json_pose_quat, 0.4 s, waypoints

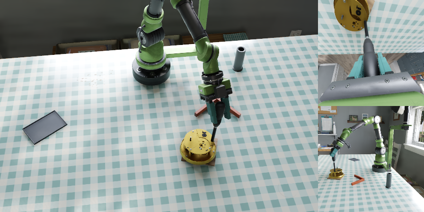R 461 188 980, 55 16 -82, -28 96 0, 39. Camera 1229 -98 1974, -64 7 -76, 11 99 0
{"arm": {"position": [0.461, 0.188, 0.980], "rotation": [0.299, -0.137, 0.943, 0.042], "gripper": 0.039}}

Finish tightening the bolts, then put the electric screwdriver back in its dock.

{"arm": {"rotation": [0.300, -0.136, 0.943, 0.043], "gripper": 0.029}}
